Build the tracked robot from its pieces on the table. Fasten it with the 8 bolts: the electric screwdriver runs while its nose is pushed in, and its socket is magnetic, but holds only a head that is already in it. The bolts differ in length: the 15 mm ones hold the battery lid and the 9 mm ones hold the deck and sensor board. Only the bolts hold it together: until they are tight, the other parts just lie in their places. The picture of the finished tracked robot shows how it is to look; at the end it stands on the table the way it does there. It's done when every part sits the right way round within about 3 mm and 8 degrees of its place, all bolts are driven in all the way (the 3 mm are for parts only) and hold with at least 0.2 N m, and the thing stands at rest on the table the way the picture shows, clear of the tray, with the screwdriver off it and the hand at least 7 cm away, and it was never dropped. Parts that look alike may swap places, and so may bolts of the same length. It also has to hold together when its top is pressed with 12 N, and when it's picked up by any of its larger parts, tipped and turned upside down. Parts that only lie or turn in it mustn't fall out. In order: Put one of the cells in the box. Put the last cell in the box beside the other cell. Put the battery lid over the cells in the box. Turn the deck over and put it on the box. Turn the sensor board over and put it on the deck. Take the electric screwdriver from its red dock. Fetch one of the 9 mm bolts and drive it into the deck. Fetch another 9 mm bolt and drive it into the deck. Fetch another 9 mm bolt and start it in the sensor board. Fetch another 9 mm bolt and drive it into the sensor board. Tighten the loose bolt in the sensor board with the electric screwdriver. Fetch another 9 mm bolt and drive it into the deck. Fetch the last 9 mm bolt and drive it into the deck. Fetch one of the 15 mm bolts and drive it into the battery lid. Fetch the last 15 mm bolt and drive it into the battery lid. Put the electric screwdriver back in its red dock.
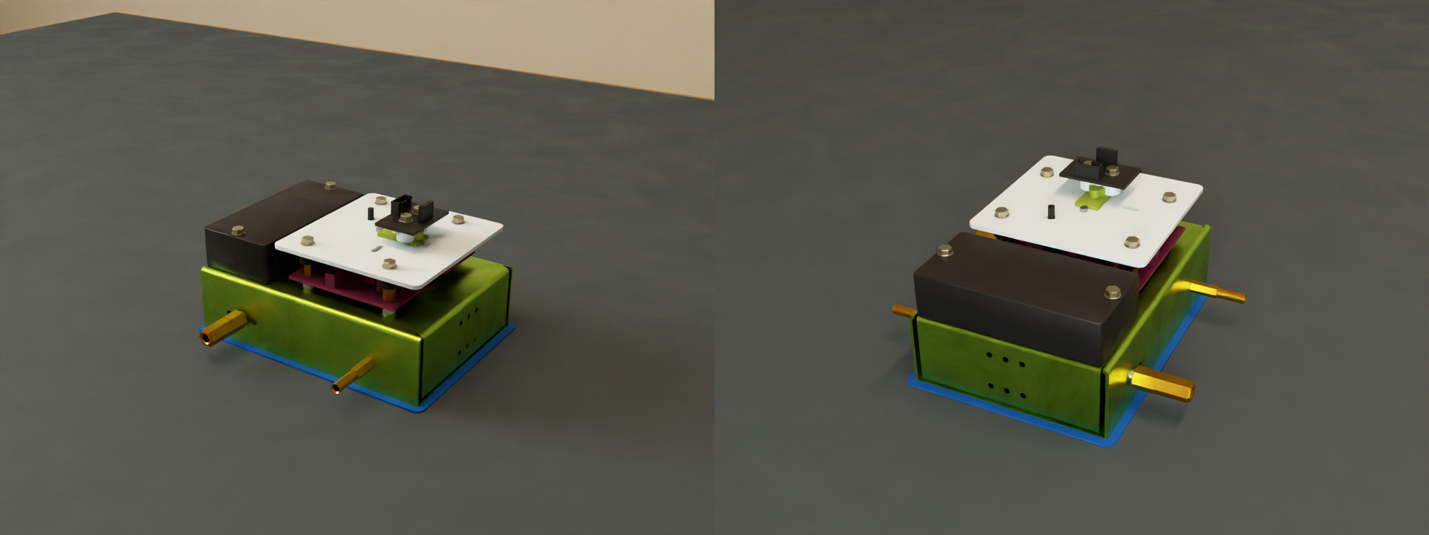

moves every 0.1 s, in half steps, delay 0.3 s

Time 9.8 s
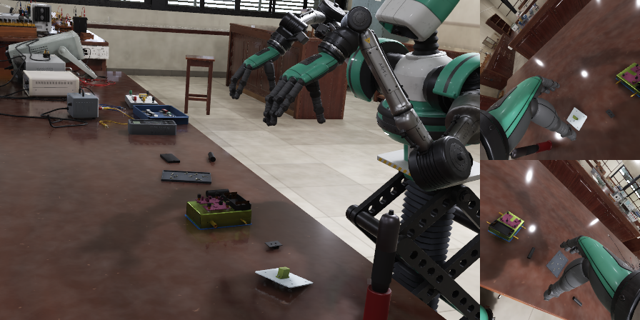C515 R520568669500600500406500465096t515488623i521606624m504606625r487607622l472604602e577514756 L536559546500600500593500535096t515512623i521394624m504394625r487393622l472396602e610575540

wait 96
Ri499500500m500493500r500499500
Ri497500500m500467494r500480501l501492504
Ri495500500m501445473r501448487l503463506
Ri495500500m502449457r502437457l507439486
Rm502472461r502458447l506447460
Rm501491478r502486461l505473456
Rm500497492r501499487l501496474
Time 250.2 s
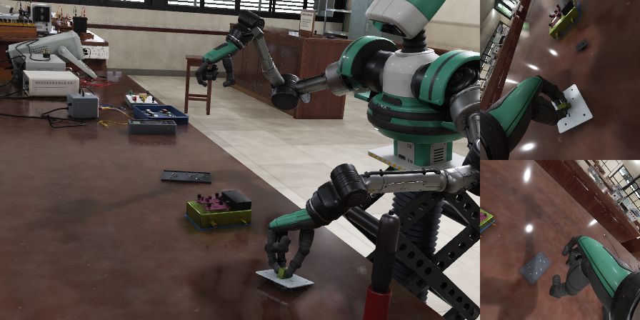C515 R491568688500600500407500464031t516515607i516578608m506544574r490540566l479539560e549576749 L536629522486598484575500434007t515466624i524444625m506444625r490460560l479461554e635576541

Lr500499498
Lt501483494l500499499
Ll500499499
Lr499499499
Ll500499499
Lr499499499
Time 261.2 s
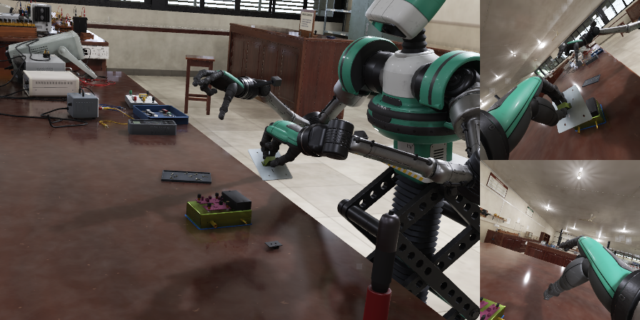C515 R490570652459550423444420478096t515489623i523604625m506605626r490540566l479539560e577605747 L528586575462577551544564437007t514466624i523445625m506444625r490457556l478458551e635582544

R514510479475482517500 L487468583531514515500e466540540
R518508478475480517500 L485472584531514515500
R525506474475478517500 L487478583531514515500
R531506474475476517500 L488484582531514515500
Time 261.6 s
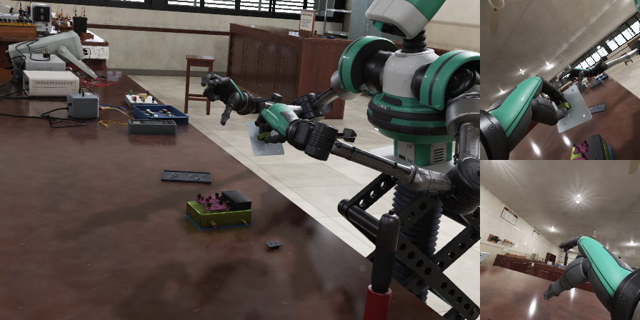C515 R494571645464529411459410487096t515489623i523604625m506605626r490540566l479539560e568588759 L526577594461558571529581450007t514466624i523445625m506444625r490457556l478458551e629590550

R532506476478476518500 L492488570526512514500e470534553
R535506476478476518500 L494492552519508509500
R538506476478476515500 L495496530511504506500
R542506480478474515500 L498498513
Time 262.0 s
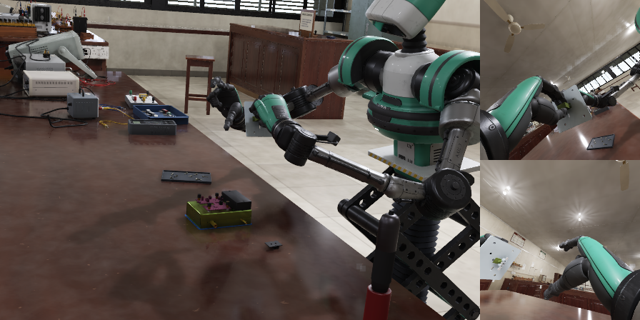C515 R499572640475508403472404499096t515489623i523604625m506605626r490540566l479539560e561585756 L523571612464536586515593467007t514466624i523445625m506444625r490457556l478458551e620599561

R545504483480474516500
R549504485478474515500 Li499509497
R547502486481476512500
R541502489485480511500
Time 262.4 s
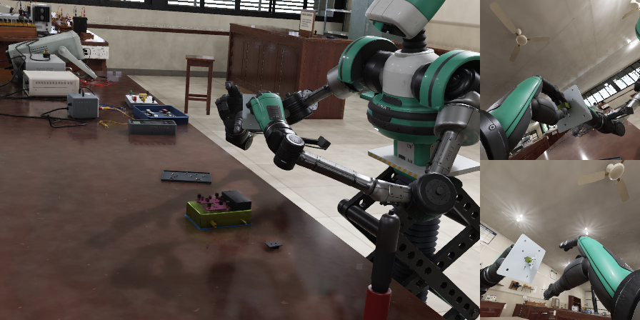C515 R508573635495488401484402512096t515489623i523604625m506605626r490540566l479539560e557590746 L522569620466526590509597476007t514466624i523445625m506444625r490457556l478458551e617602567

R529500493488488508500
hold
R504500499500498500500 Lt503483494
hold
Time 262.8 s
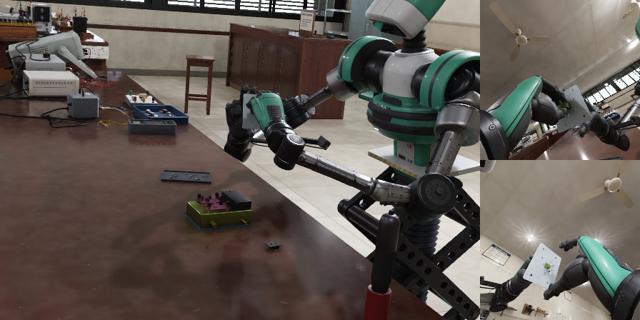C515 R518573633511477403490403522096t515489623i523604625m506605626r490540566l479539560e555592741 L522570620466526590509596475007t515466624i524445626m506444625r490457556l478458551e617602567

R500498500
hold
hold
hold
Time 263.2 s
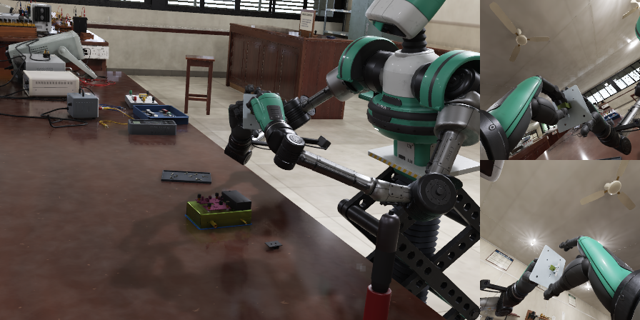C515 R520573632514475404490403524096t515489623i523604625m506605626r490540566l479539560e555593740 L522569620466526590509596475007t515466624i524445626m506444625r490457556l478458551e617602567

hold
hold
hold
Lm499507497
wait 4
Li497510496
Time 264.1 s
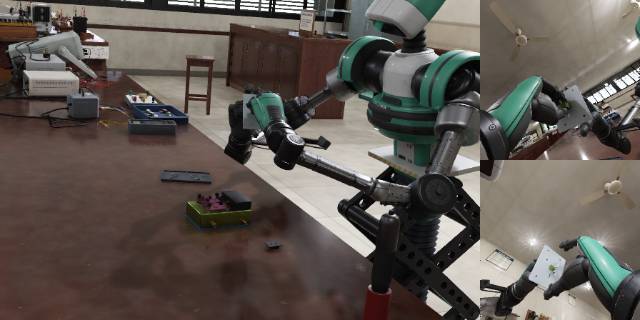C515 R519573632514475404490403524096t515489623i523604625m506605626r490540566l479539560e555593740 L522570620466526590509596475007t515466624i524445626m506444625r490457556l478458551e617602567

hold
hold
hold
hold
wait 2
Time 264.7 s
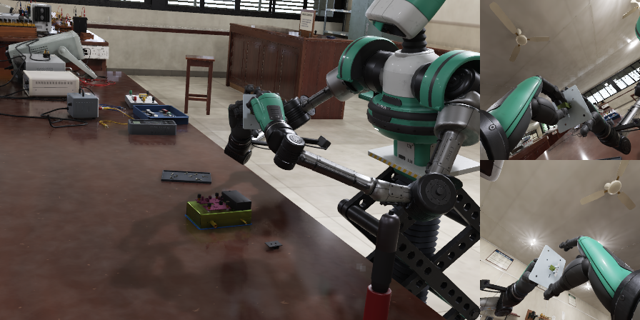C515 R519573632514475404490403524096t515489623i523604625m506605626r490540566l479539560e555593740 L522570620466526590509596475007t515466624i523445626m506444625r490457556l478458551e617602567

hold
hold
hold
Lt502483494
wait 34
Lt502483494
hold
hold
hold
hold
hold
hold
hold
hold
hold
hold
hold
hold
hold
hold
hold
hold
hold
R501500499499500501500
R502498496497500503500
R502498493496500504500
R502498490494500503500
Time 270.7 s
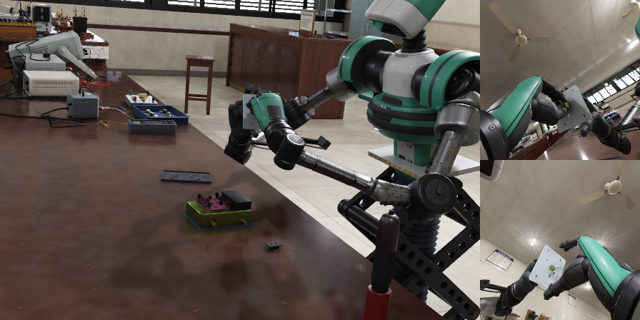C515 R519573632514475404490403524096t515489623i523604625m506605626r490540566l479539560e555593739 L522570620466526590509596475007t515466624i523445626m506444625r490457556l478458551e617602567

R500500489496500501500
R500498489496500501500
R502496490
R503496492
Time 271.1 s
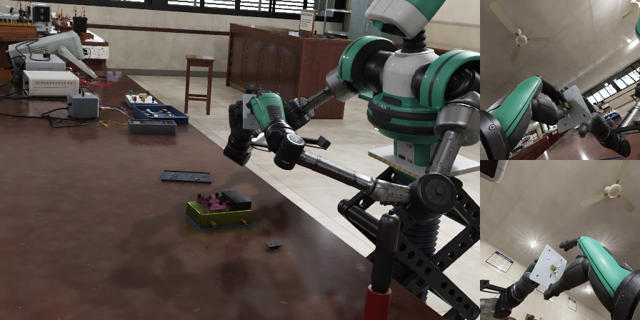C515 R520573631514472405492404527096t515489623i523604625m506605626r490540566l479539560e555594737 L522570620466526590509596475007t515466624i523445626m506444625r490457556l478458551e617602567

R503496492
R502496490
R500496489
R503496489
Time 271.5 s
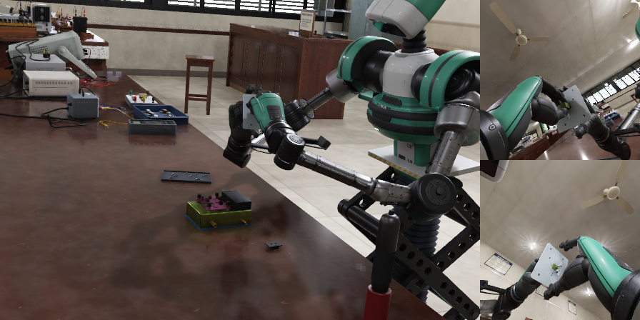C515 R520572628515471406493404529096t515489623i523604625m506605626r490540566l479539560e554595734 L522570620466526590509596475007t515466624i523445626m506444625r490457556l478458551e617602567

R505496490
R503496492
R502496490
hold
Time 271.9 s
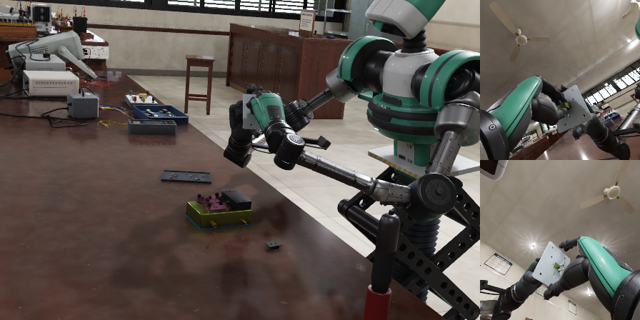C515 R520572626515471405493404528096t515489623i523604625m506605626r490540566l479539560e554595733 L522570620466526590509596475007t515466624i523445626m506444625r490457556l478458551e617602567

hold
hold
hold
Rt500503501i500499500m500499500
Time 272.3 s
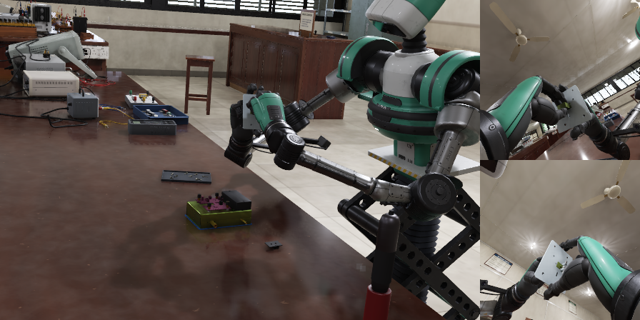C515 R521571625515471406493404528096t515489623i523604625m506605626r490540566l479539560e554595732 L522570620466526590509596475007t515466624i523445626m506444625r490457556l478458551e617602567

Rt500506501i500496500m500496500
Rt500506501
Rt500505500i501504499m500496500
Rt500499500m500494500
Rm500496500
Rm500495500
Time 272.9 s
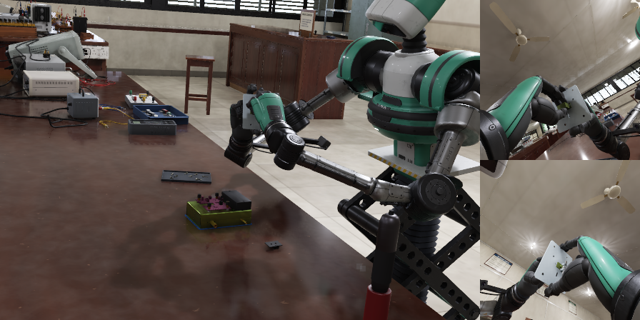C515 R521571625515471406493404528092t515493624i523599626m506602626r490540566l479539560e554595732 L522570620466526590509596475007t514466624i523445626m506444625r490457556l478458551e617602567

Rm500495500
Rt500503501i500499500m501500500
Rt500508502i499496501m500499500r500500498l500500498
Rm500499500r500500497l501500497
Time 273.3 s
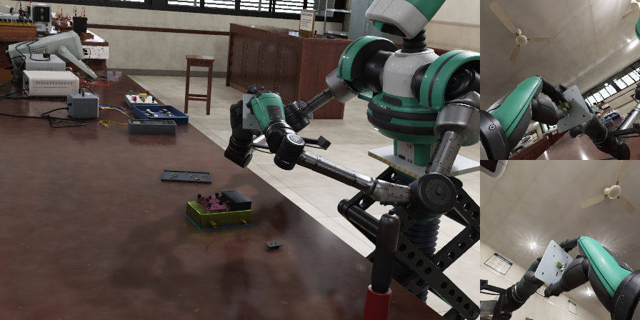C515 R521571625515471405493404528093t515492624i524604625m506596626r490540566l479539560e554595732 L522569620466526590509596475007t514466624i523445626m506444625r490457556l478458551e617602567

Rt500507501
Rt500507501m500498500r500500497l501500497
Rm500497500r500500497
Ri500498501l500500498
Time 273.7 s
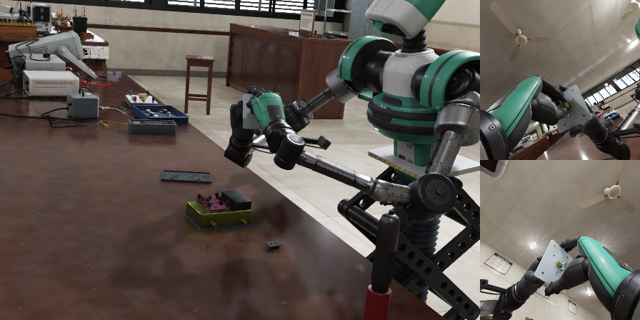C515 R521571625515471405493404528088t515495625i523601626m506595626r490540564l479539558e554595732 L522569620466526590509597475007t515466624i523444626m506443625r490457556l478458551e617602567

Rm500496500r500500497l500500498
Rt499506501l500501498
Rm500497500r500501497
Rl500501499
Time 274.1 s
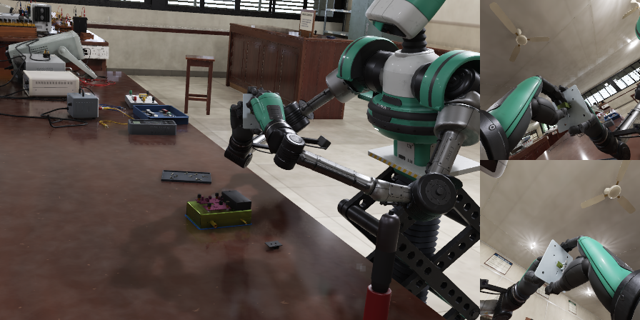C515 R521571625515471405493404528086t515496625i523600626m506594626r490540561l479539555e554595732 L522569620466526590509596475007t515466624i523444626m506443626r490457556l478458551e617602567

Rt500507501l500501499
Rr499501499
Rl500501499 Lt502487496i499508497m500506497
Rr500501499 Lt501495499i500503499m500502499
Rr500501499 Lt500501500i500499500m500499500
Lt500501500m500499500
Lt500502500i499498500m500498500
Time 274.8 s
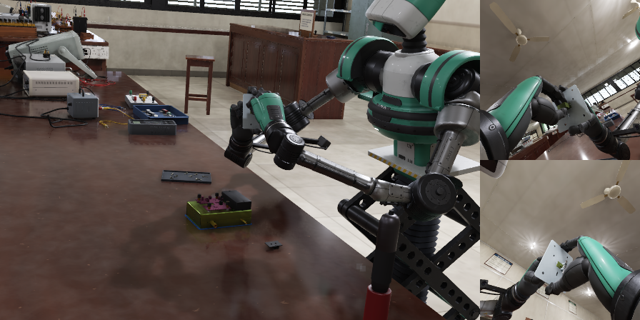C515 R521571625515471405493404528085t515496625i523600626m506594626r490542557l479541552e554595732 L522569620466526590509596475007t515466624i523444626m506443626r490457556l478458551e617602567

Lt500502500i499498500m500498500
Lt500505500i500494500m500494500r500501501l500500501
Lt500509500i500487499m500490499r500502504l500502504
Lt500507500i501490499r500501503l500501503
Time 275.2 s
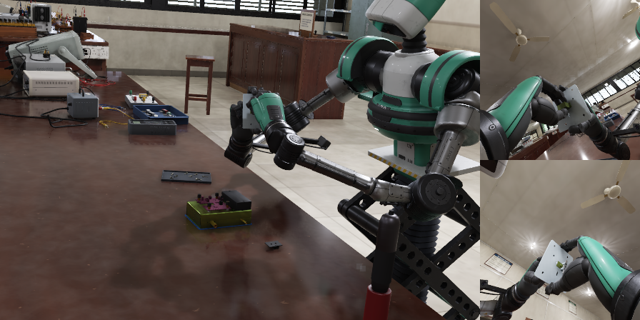C515 R521571625515471405493404528085t515497625i523600626m506594626r490542557l479542552e554595732 L522569620466526590509596475012t514468624i523442626m506441626r490457556l478458551e617602567

Ri500496501 Lt501504500r500502506l501502505
Li500499500r500501504l500500503
Lr500500504l500500503
Li500501500r500500502l500500502
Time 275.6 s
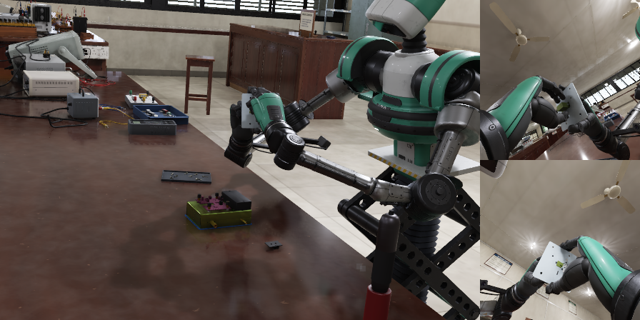C515 R521571625515471405493404528084t515498625i523601626m506592626r490542557l479542552e554595732 L522570620466526590509596475029t514475624i523431625m506432625r490458559l478460554e617602567

Lr500500503l501501503
Rt501506501
hold
hold
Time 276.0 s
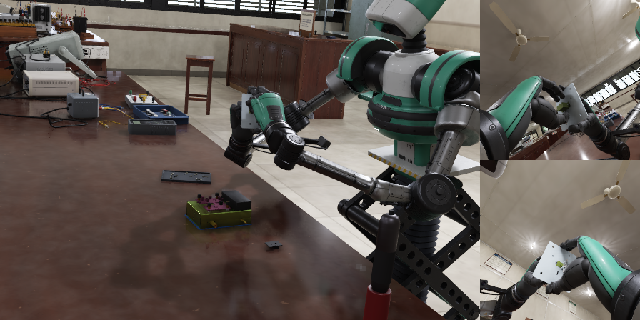C515 R521571625515471405493404528083t515498625i523600626m506592626r490542557l479542552e554595732 L522570620466526590509596475031t515476624i523430625m506430625r490459564l478460557e617602567

hold
hold
hold
hold
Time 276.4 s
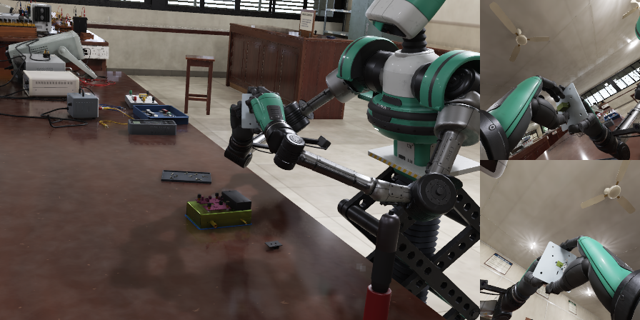C515 R521571625515471405493404528083t515498625i523600626m506592626r490542557l479542552e554595732 L522569620466526590509596475031t515476624i524431625m506430625r490459566l479461560e617602567

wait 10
Ri499497501
hold
hold
hold
hold
hold
hold
